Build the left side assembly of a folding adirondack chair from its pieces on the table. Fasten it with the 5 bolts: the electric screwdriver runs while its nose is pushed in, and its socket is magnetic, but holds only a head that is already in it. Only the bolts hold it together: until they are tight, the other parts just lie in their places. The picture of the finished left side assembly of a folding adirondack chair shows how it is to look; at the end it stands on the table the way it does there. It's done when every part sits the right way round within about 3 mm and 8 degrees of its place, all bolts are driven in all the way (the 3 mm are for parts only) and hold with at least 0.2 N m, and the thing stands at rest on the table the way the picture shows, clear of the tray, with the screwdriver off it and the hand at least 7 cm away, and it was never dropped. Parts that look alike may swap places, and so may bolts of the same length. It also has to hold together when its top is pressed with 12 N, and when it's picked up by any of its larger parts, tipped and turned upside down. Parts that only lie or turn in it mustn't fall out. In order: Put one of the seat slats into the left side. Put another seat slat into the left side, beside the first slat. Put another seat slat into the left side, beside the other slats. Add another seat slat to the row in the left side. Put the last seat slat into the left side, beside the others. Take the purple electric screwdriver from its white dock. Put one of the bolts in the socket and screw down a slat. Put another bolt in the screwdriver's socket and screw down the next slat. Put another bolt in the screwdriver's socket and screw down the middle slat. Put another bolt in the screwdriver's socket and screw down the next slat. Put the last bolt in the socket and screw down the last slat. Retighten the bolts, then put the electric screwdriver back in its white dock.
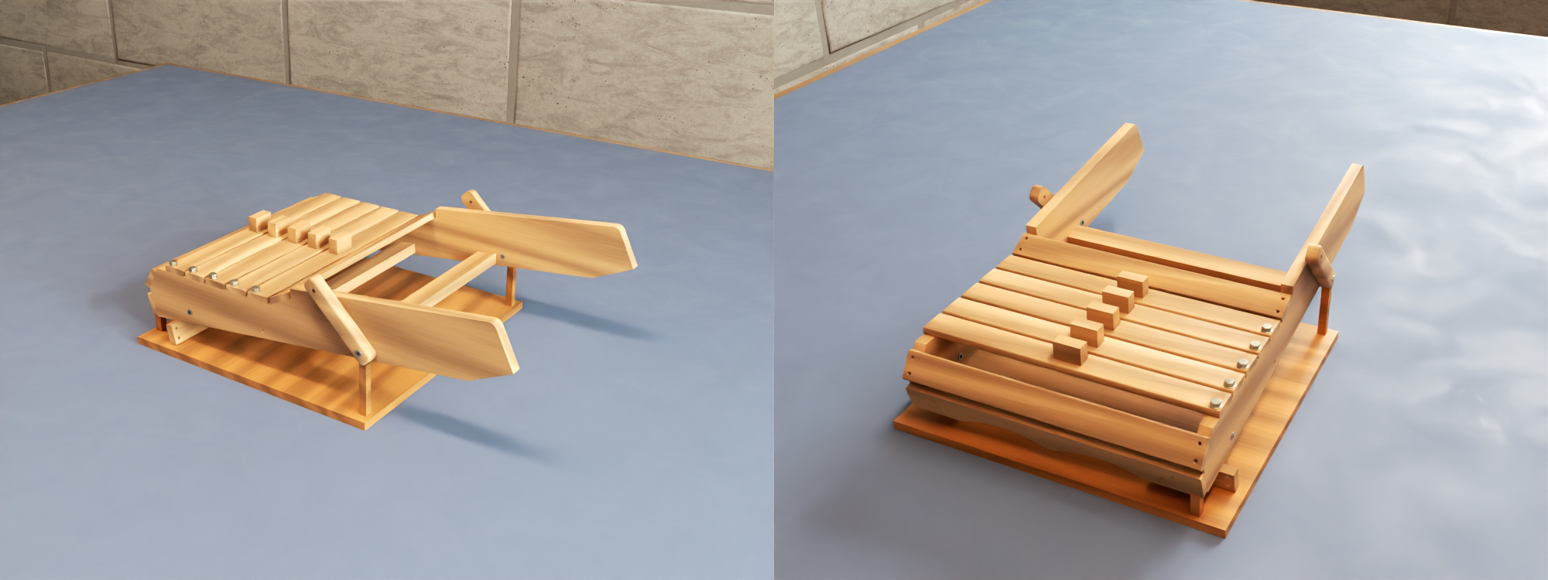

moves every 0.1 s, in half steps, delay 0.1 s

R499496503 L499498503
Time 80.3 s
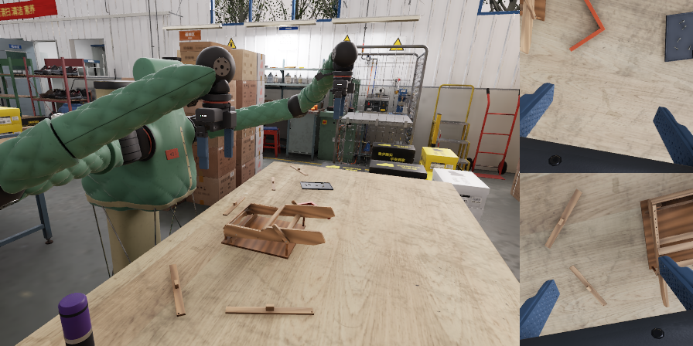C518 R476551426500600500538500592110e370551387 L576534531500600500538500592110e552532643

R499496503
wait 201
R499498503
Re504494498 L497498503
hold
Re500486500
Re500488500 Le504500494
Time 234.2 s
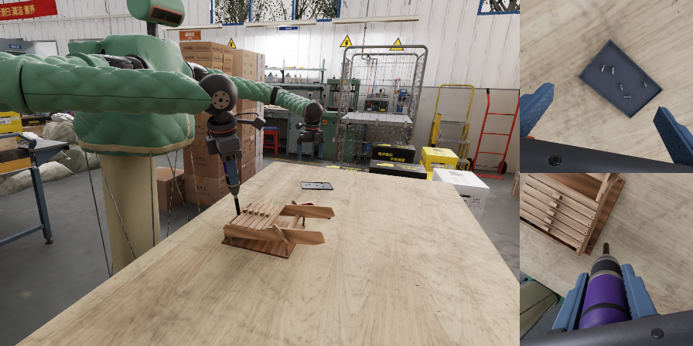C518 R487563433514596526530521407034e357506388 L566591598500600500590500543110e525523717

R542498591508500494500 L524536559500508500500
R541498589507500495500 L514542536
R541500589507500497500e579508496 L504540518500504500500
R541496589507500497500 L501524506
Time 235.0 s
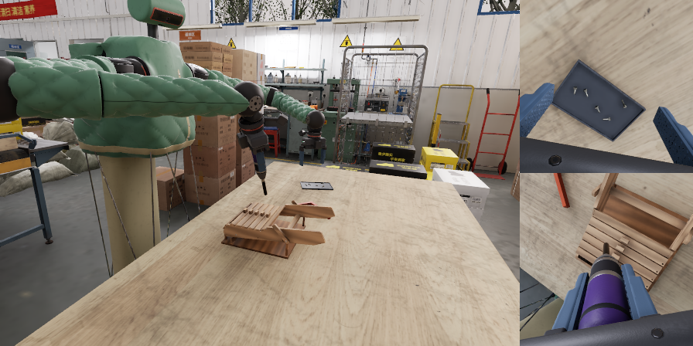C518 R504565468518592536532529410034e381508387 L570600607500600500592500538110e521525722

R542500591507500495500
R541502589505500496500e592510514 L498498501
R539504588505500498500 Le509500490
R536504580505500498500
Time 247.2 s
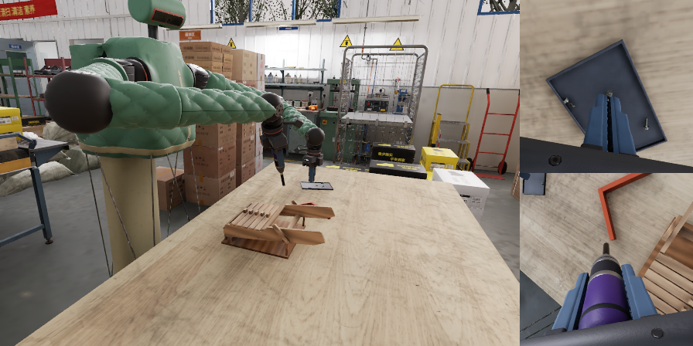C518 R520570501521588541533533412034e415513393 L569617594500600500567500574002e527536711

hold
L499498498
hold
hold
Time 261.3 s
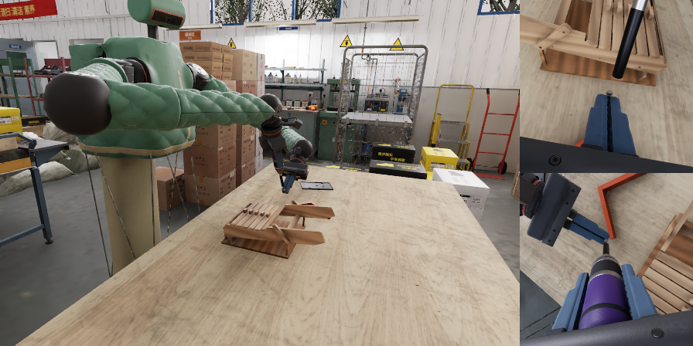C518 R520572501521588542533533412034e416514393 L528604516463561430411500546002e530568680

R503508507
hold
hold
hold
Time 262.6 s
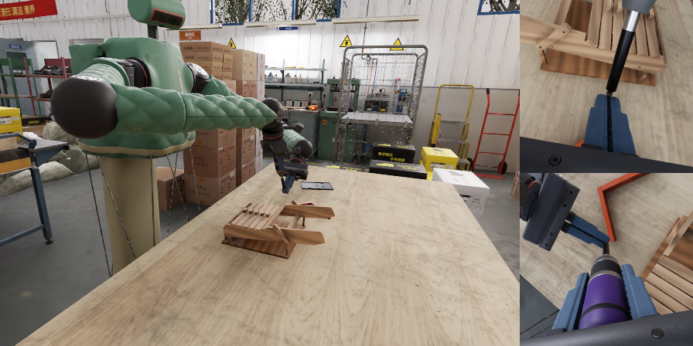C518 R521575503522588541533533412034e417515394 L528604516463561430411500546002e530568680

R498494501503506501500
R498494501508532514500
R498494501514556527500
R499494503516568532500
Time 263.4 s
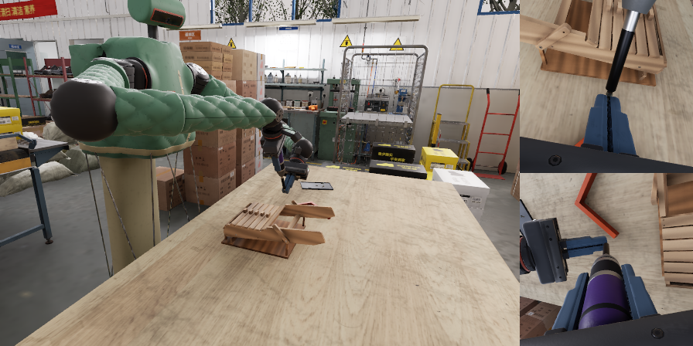C518 R521574503522588541464547419034e417517394 L528603516463561430411500546002e530568680

R498496501516570532500
R499496503516568532500
R499494503516570532500
R499494503517570534500
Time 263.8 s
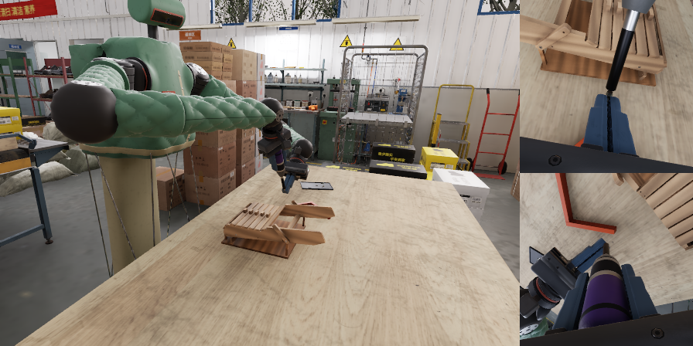C518 R521574503522588541421541454034e417518394 L528603516463561430411500546002e530568680

R496496502513554525500
R498496501507530512500
hold
hold
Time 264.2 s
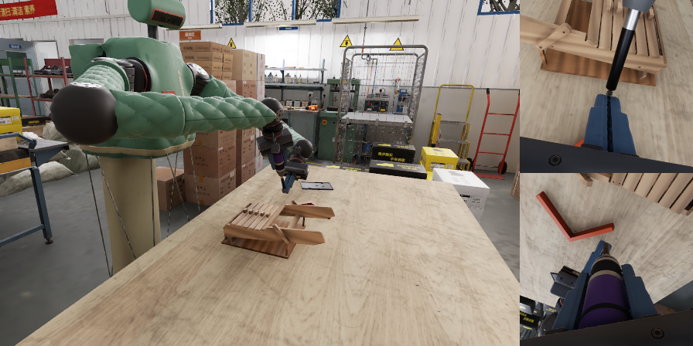C518 R521574503522588541406531485034e417518394 L528603516463561430411500546002e530568680

hold
Re499594513
hold
R496500502501500502500
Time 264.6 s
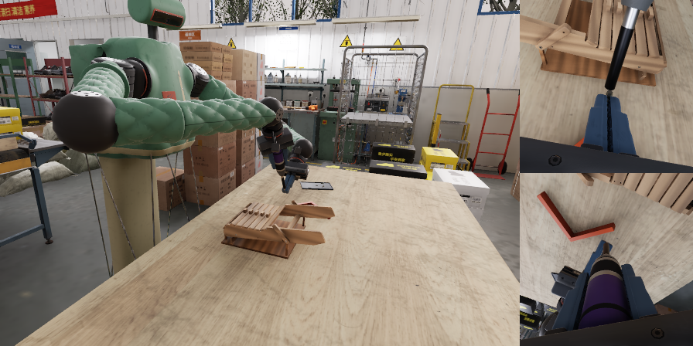C518 R521575503522588541406530484034e416529395 L528604516463561430411500546002e530569680

hold
R497496503
hold
hold
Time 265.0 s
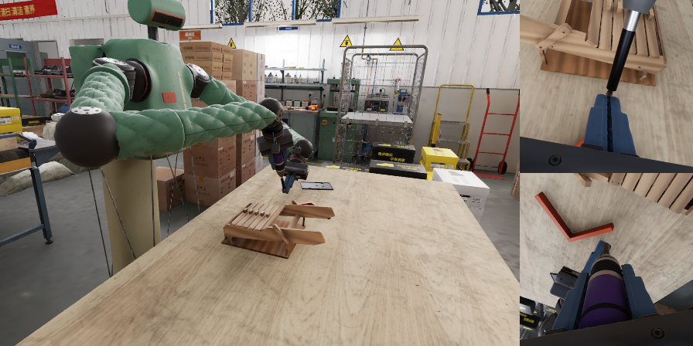C518 R521574503522588541406530485034e416530395 L528603516463561430411500546002e530569680

hold
R500498504
R501498506498490495500
R500496504490464483500
R498492501486442473500
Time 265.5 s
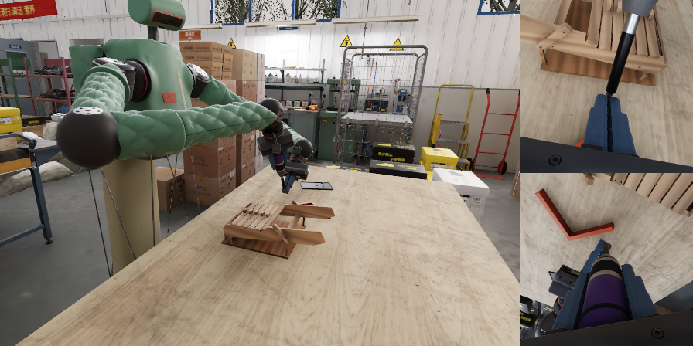C518 R521574503522588541408532479034e416530396 L528604516463561430411500546002e530569680

R496494502484432468500
R496496502483430466500
R498496501483432466500
R498494501484432468500
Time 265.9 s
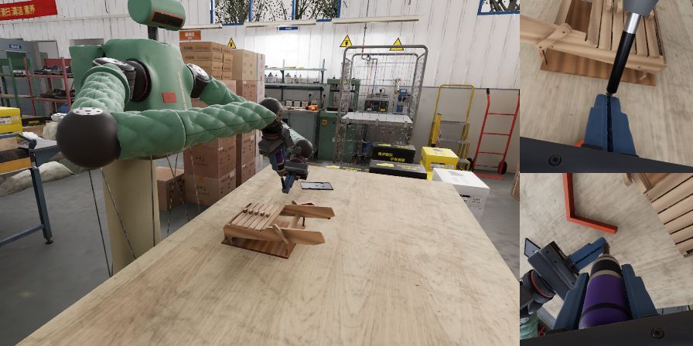C518 R521574503522588541443546432034e416530396 L528603516463561430411500546002e530569680

R498496501484430468500
R498496501483428466500
R498496501483432466500
R498494501483430466500
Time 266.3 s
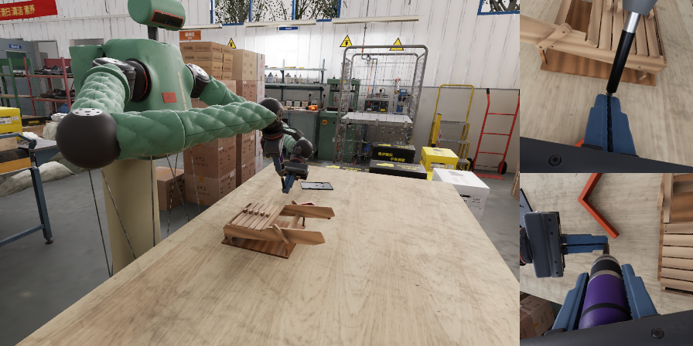C518 R521574503522588541495543410034e416531396 L528604516463561430411500546002e530569680

R498494501484432468500
R499494503488450477500
R499496503495478489500
hold
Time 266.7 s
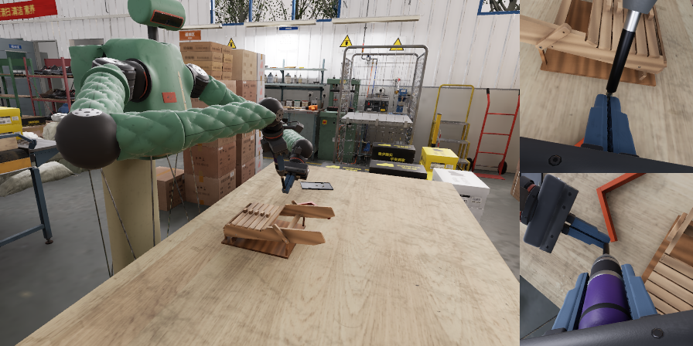C518 R521574503522588541532534411034e416531396 L528603516463561430411500546002e530569680

hold
hold
Re502558514
hold
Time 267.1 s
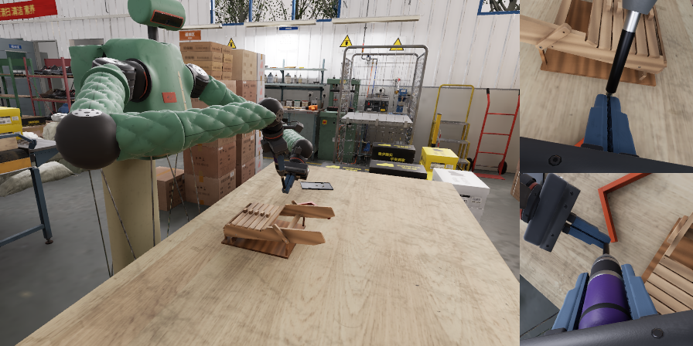C518 R521574503522588542532533412034e416534396 L528603516463561430411500546002e530569680

hold
hold
hold
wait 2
R498496501
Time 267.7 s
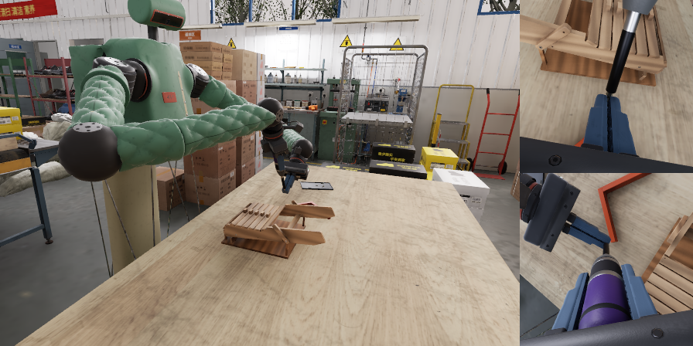C518 R521574503522588542532534412034e415538397 L528603516463561430411500546002e530569680

R497498499
R497500497502510505500
R497498499510536517500
R498494501515560528500
R498494501516570532500
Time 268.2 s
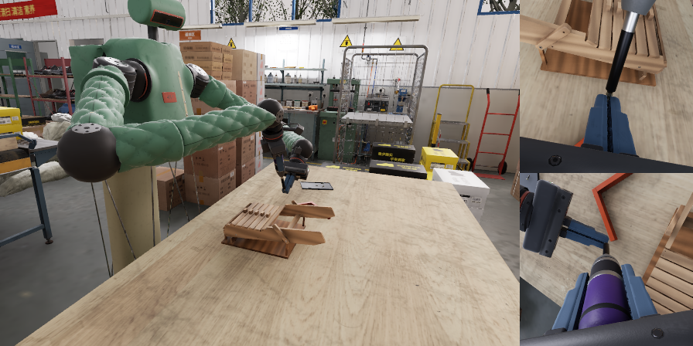C518 R521575503522588542515540409034e415538397 L528603516463561430411500546002e530569680

R496496502516570532500
R497496503516570532500
R499494503517570534500
R499492503517570534500
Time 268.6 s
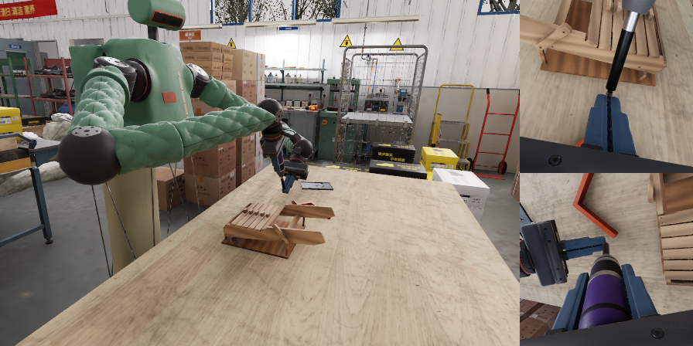C518 R521574503522588541454547424034e415540397 L528603516463561430411500546002e530569680

R498494501516570532500
R499496503516568532500
R499496503516568532500
R498494501516570532500
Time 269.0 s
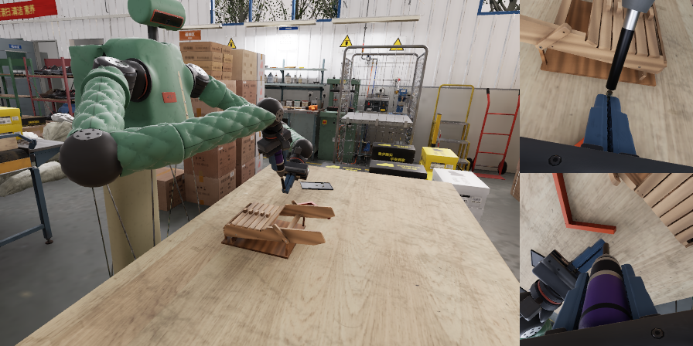C518 R521574503521589541415538463034e415541398 L528603516463561430411500546002e530569680

R498494501512550523500
R498494501507524510500
R499496503
R499496503500500500500
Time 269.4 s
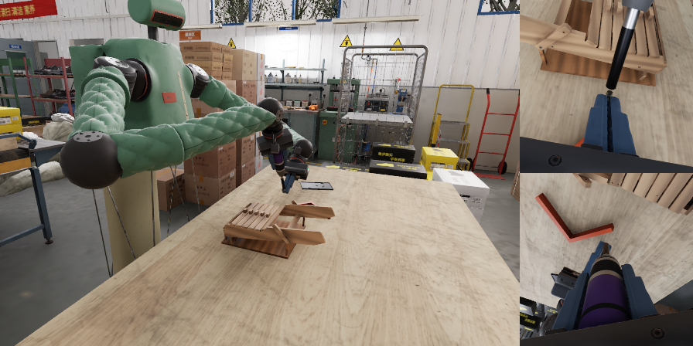C518 R521574503522588541406530486034e415542398 L528603516463561430411500546002e530569680

hold
Re504552518
hold
R496498502
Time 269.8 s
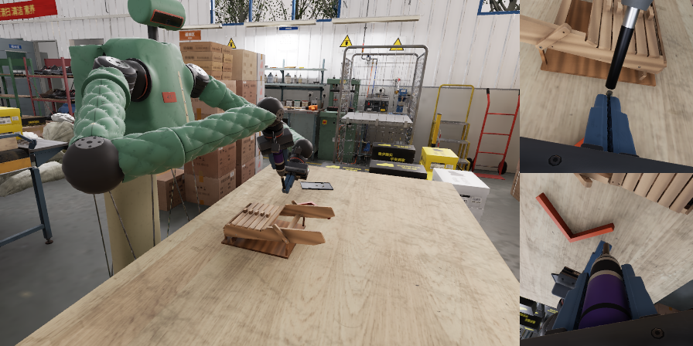C518 R521574503521588541406530485034e415545399 L528603516463561430411500546002e530569680

hold
hold
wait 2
R498490501
R496482500
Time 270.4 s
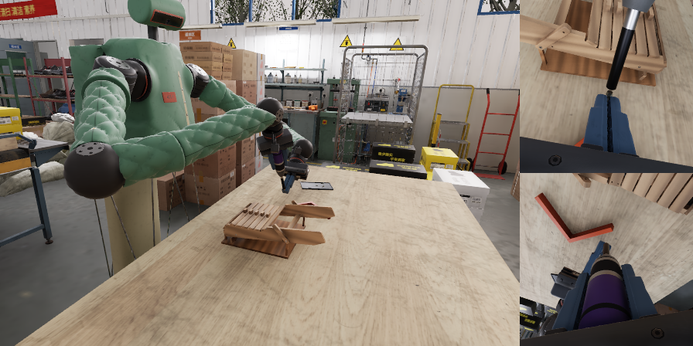C518 R521574503522589541406530485034e415548400 L528603516463561430411500546002e530569680

R495474498
R495476498
R496482500 L498498501
R496490502
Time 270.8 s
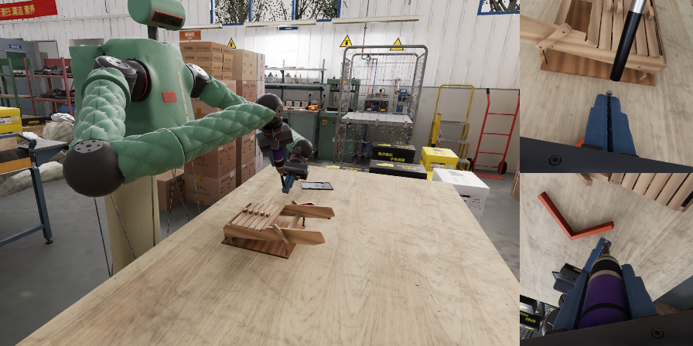C518 R520571502522589541406530485034e414547399 L528603516463561430411500546002e530569680

hold
hold
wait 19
R499498503
R502508504
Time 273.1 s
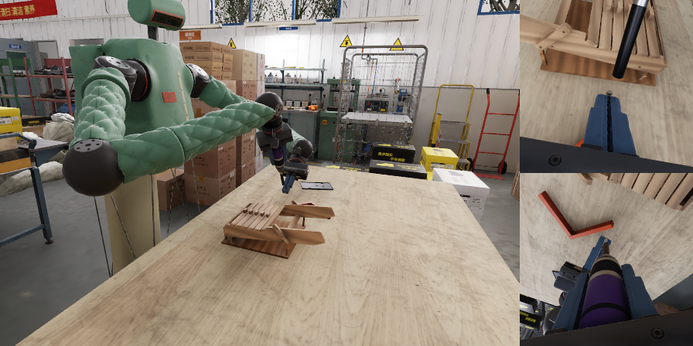C518 R520570502522588541406530485034e415546399 L528604516463561430411500546002e530569680

R505516507
R503516507
R502510505
hold
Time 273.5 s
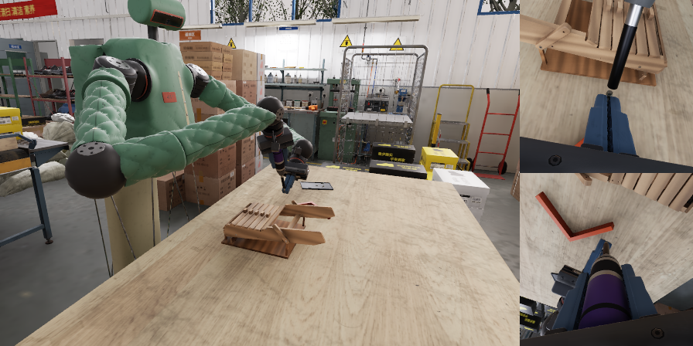C518 R521574503521589541406530485034e415548400 L528604516463561430411500546002e530569680

hold
hold
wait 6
R499498503
hold
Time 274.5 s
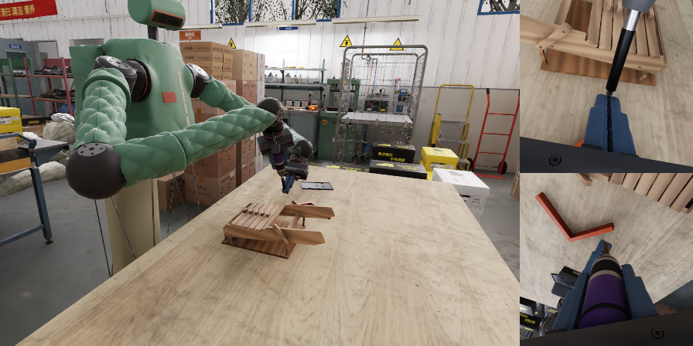C518 R521574503522588541406530485034e415549400 L528604516463561430411500546002e530569680

hold
R498494501498492496500
R496494502494468485500
R496496502488444473500
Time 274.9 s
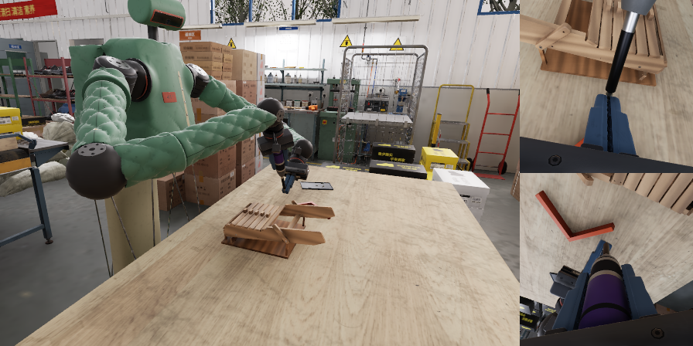C518 R521574503521588541407531481034e415549400 L528604516463561430411500546002e530569680

R499496503484432468500
R498496501483430466500
R498494501483430466500
R497496499483430466500
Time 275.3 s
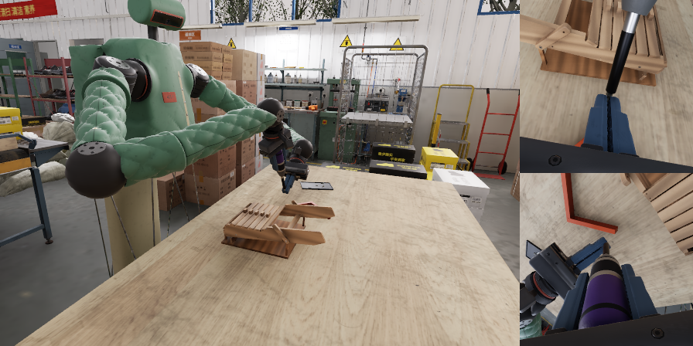C518 R521574503521588542441546434034e415548400 L528604516463561430411500546002e530569680

R498496501483430466500
R498496501484432468500
R498494501483430466500
R498496501483430466500
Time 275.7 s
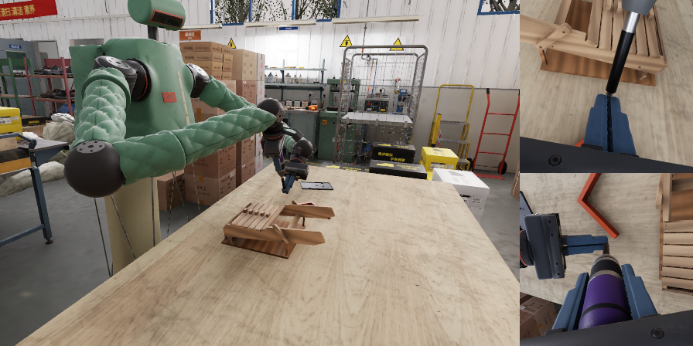C518 R521574503521588542485545412034e415547400 L528604516463561430411500546002e530569680

R498496501483430466500
R498496501487446475500
R498494501493474488500
hold
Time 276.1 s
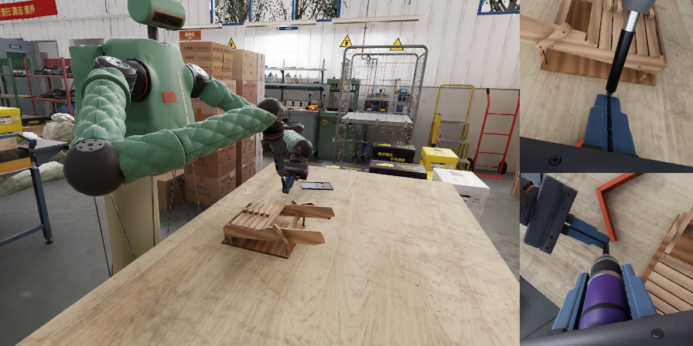C518 R521574503521589541531534411034e415546400 L528604516463561430411500546002e530569680

hold
hold
Re505540515
hold
hold
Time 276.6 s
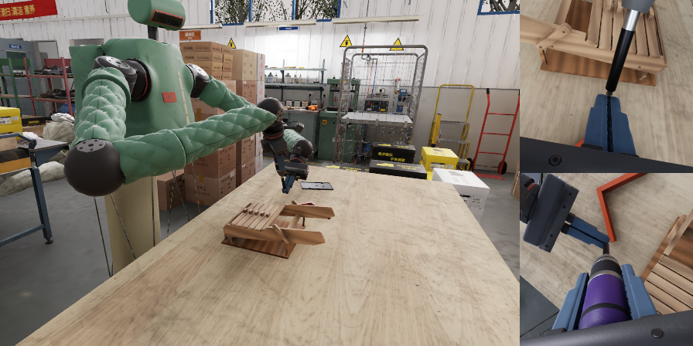C518 R521574503522589541531534411034e415548400 L528604516463561430411500546002e530569680

hold
hold
hold
hold
R499496503505516507500
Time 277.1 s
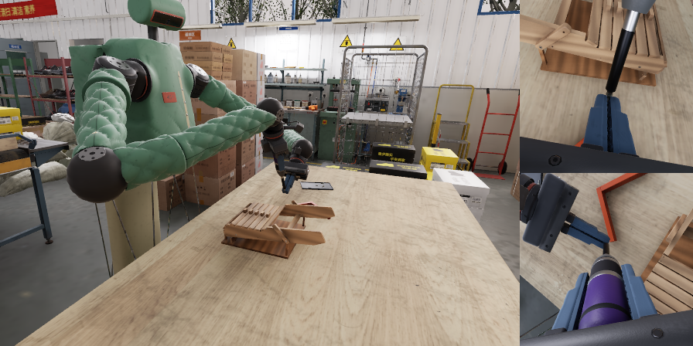C518 R521574503521589541531534411034e415551401 L528604516463561430411500546002e530569680

R499496503511542519500
R497496503516562530500
R496496502516568532500
R498496501516570532500
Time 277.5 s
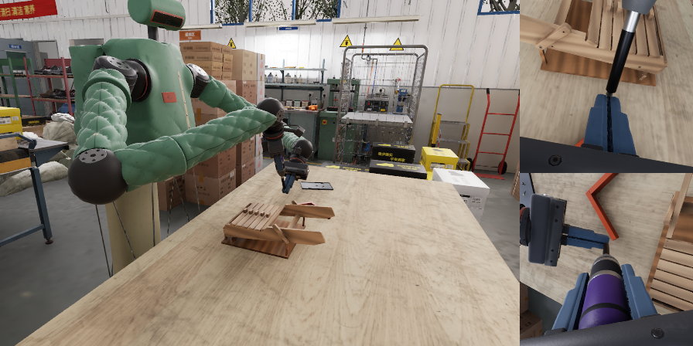C518 R521574503521588542497543410034e415552402 L528604516463561430411500546002e530569680

R498494501516570532500
R499494503517570534500
R499496503518570531500
R498496501516570532500
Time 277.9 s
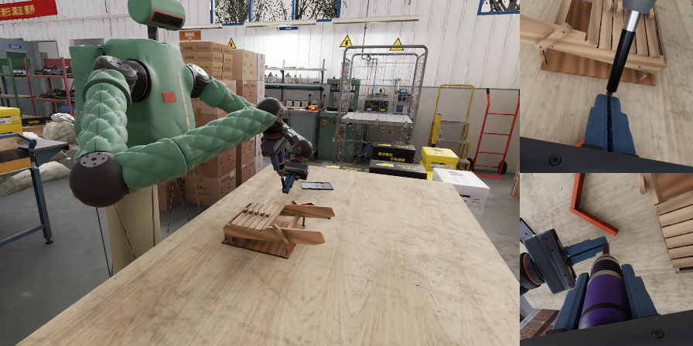C518 R521574503521588542445546430034e415554402 L528604516463561430411500546002e530569680

R498494501516570532500
R498494501517570534500
R498496501516566532500
R498496501512544521500
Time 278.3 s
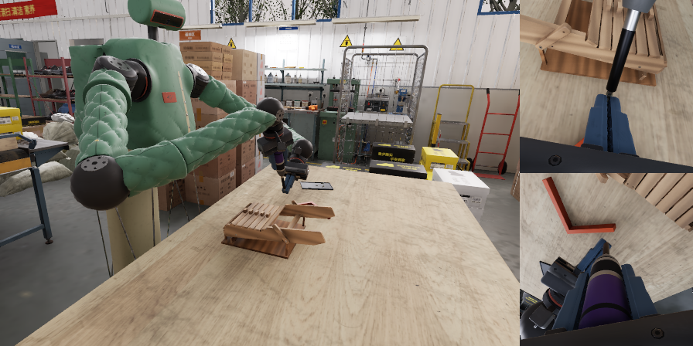C518 R521574503521588542410535472034e415556403 L528604516463561430411500546002e530569680

hold
R499494503500504500500
hold
R499494503500500500500
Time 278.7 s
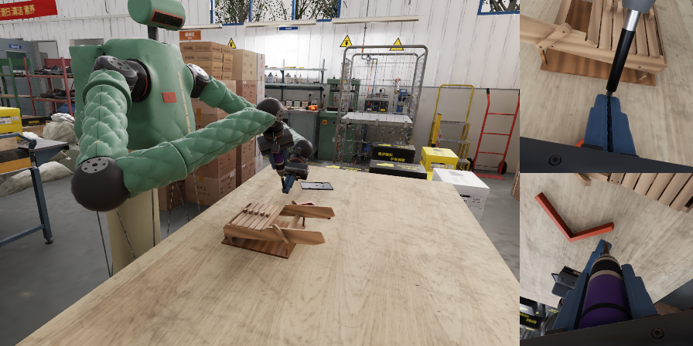C518 R521574503522588541405530486034e415557403 L528604516463561430411500546002e530569680

R498496501
Re506526513
hold
hold
